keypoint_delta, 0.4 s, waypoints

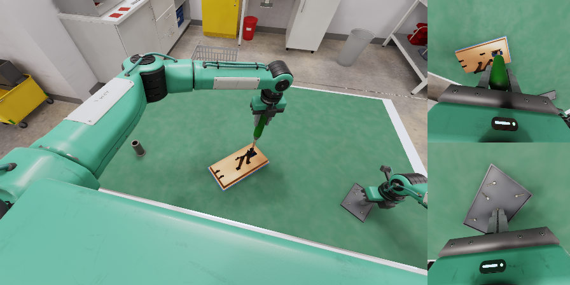R 635 758 218, 0 100 0, 100 0 -9, 2. L 188 526 466, -1 100 2, 99 1 11, 33. Base. Camera 773, 0 82 57, 100 0 0

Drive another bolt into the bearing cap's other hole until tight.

R500500500505501500496501501 L498505499493499501512500503 B500501500
